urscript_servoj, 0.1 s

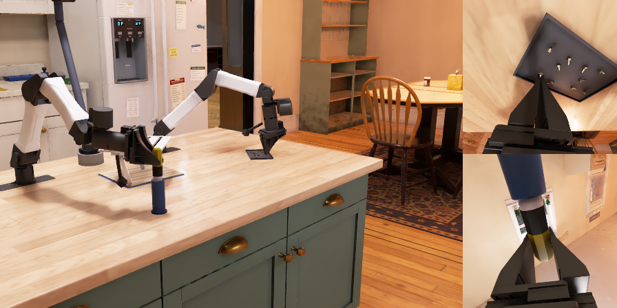R joints 7 28 103 -35 62 -3, 633 -152 156, 82 57 -9, -57 82 -1, 28. L joints -33 48 58 66 96 36, 456 552 23, 6 17 -98, -94 35 1, 1. Camera 1772 -1031 548, -67 70 -25, 72 69 0
servoj([0.1226, 0.4832, 1.7992, -0.6050, 1.0870, -0.0558]) # right
rq_move(161) # right
servoj([-0.5815, 0.8431, 1.0037, 1.1513, 1.6830, 0.6285]) # left
rq_move(250) # left

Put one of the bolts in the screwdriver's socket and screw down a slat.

rq_move(195) # right
servoj([-0.5815, 0.8431, 0.9894, 1.1638, 1.6830, 0.6285]) # left
rq_move(255) # left
